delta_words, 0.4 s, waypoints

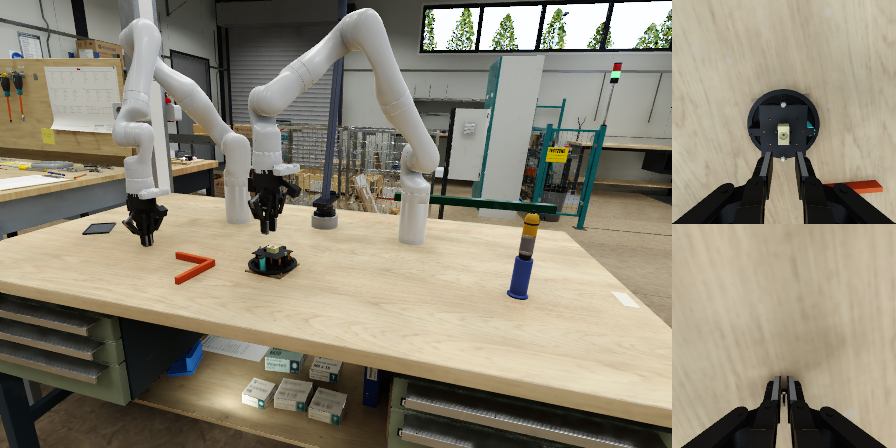R -570 385 1063, 0 100 0, -47 0 -88, 6. L -169 283 927, 0 100 0, -47 0 -88, 24. Camera 410, 1 29 96, 100 -3 0

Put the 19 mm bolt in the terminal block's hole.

R up 3 close 6 L right 3 up 1 open 32
